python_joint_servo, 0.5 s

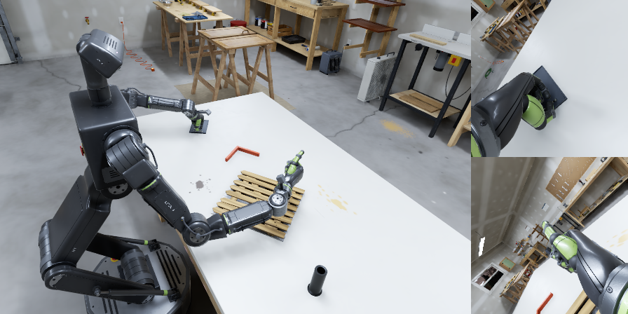R joints 26 26 0 71 118 -46 0, 620 -250 225, 25 96 10, 95 -27 14, 0, tips 68 93 79, 22 37 69, 6 32 59, -11 29 56, -27 38 69. L joints 41 54 -54 89 27 -74 85, 533 411 10, 3 -3 -100, -66 -75 0, 0, tips 17 -37 106, 18 -58 108, 7 -43 74, -10 -40 66, -22 -39 59. Torso joints 397. Base. Camera -56 -1004 942, 41 70 -59, 88 -48 4
right.servo_j([0.456, 0.457, -0.001, 1.244, 2.065, -0.797, 0.005])
right.gripper.move(0.000)
right.move_thumb(0.068, 0.093, 0.079)
right.move_index(0.022, 0.037, 0.069)
right.move_middle(0.006, 0.032, 0.059)
right.move_ring(-0.011, 0.029, 0.056)
right.move_little(-0.027, 0.038, 0.069)
left.servo_j([0.712, 0.945, -0.948, 1.550, 0.466, -1.285, 1.478])
left.gripper.move(0.000)
left.move_thumb(0.017, -0.037, 0.106)
left.move_index(0.018, -0.058, 0.108)
left.move_middle(0.007, -0.043, 0.074)
left.move_ring(-0.010, -0.040, 0.066)
left.move_little(-0.022, -0.039, 0.059)
torso.move(0.397)
base.move(0.000, 0.000, 0.000)

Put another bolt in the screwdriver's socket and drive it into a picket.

right.servo_j([0.457, 0.459, -0.001, 1.252, 2.063, -0.794, 0.012])
right.move_thumb(0.065, 0.095, 0.079)
right.move_index(0.023, 0.039, 0.065)
right.move_middle(0.005, 0.036, 0.056)
right.move_ring(-0.012, 0.032, 0.054)
right.move_little(-0.027, 0.039, 0.067)
left.servo_j([0.711, 0.947, -0.947, 1.553, 0.466, -1.285, 1.479])
left.move_middle(0.007, -0.042, 0.073)
left.move_ring(-0.010, -0.040, 0.065)
left.move_little(-0.022, -0.039, 0.060)
